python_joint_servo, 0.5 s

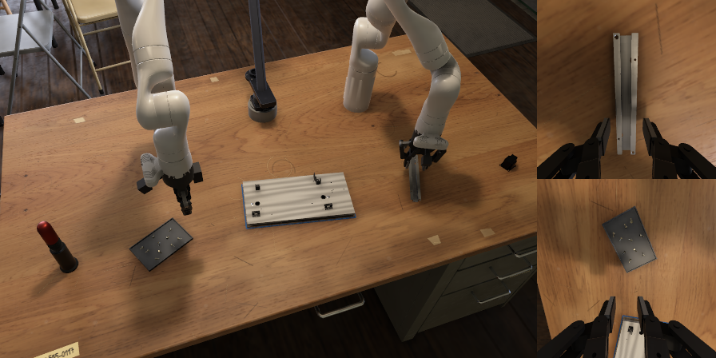R joints 3 18 6 112 -2 49 -86, 431 -341 172, 0 0 -100, -100 0 0, 30. L joints 25 38 43 126 -49 34 81, 406 363 45, 0 0 -100, -45 -89 0, 45. Camera 1155 -357 1109, -60 20 -77, 31 95 0
right.servo_j([0.045, 0.318, 0.097, 1.963, -0.037, 0.863, -1.504])
right.gripper.move(0.030)
left.servo_j([0.436, 0.661, 0.752, 2.197, -0.851, 0.596, 1.421])
left.gripper.move(0.045)

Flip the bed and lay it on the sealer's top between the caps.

left.servo_j([0.407, 0.699, 0.713, 2.207, -0.927, 0.559, 1.487])
